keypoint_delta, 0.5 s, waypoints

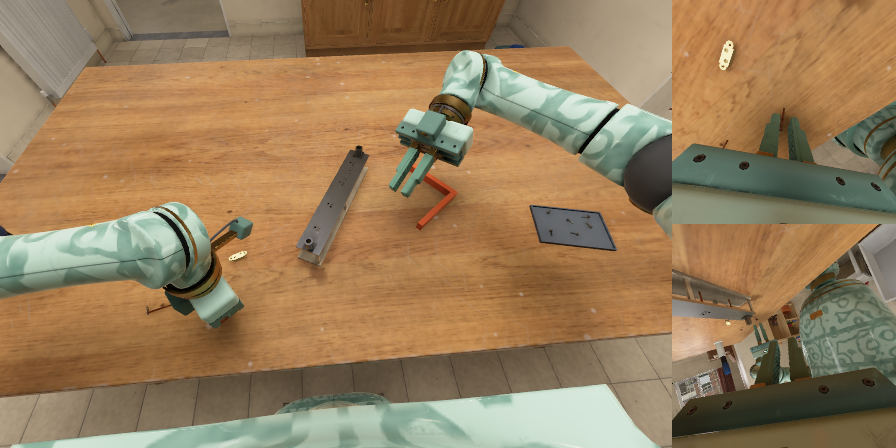R 109 356 304, -54 45 -71, 74 -15 -66, 13. L -182 470 143, 0 100 0, 67 0 -75, 13. Base. Camera 516, 0 84 54, 100 0 0

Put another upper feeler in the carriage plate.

R500500500500500500500500500 L494535494503500503498499499 B500500500
